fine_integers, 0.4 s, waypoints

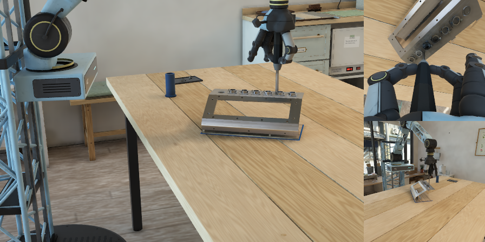R 787 46 215, -1 1 -100, -44 90 1, 21, tips 0 -26 158, 30 106 171, 0 19 160, -30 94 176. Camera 408 -1680 579, 3 95 -31, 100 -4 -3
78656,4575,21480,7029,-30556,-146,2132,0,-2562,15755,3034,10649,17123,0,1899,15980,-3034,9444,17621

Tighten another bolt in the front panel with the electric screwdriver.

78678,4577,21192,7030,-30569,-93,647,0,-1293,15190,3034,10635,17132,0,-125,14960,-3034,9527,17600
